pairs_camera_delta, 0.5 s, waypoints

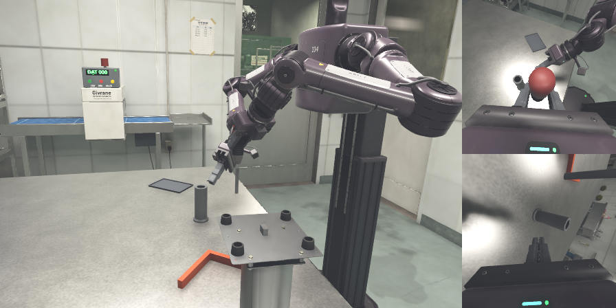R -61 87 1044, -47 77 -43, -15 -55 -82, 2. L 19 -30 903, -41 56 72, 82 -12 56, 33. Base. Camera 447, 3 -97 -25

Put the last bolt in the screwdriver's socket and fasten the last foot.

R: position x=+41 y=+15 z=-40 rotation rx=+8.7 ry=-26.9 rz=+21.3 grip=-1 | L: position x=+0 y=-1 z=+0 grip=-33 | base forward=+0 left=+0 turn_left=+0.0
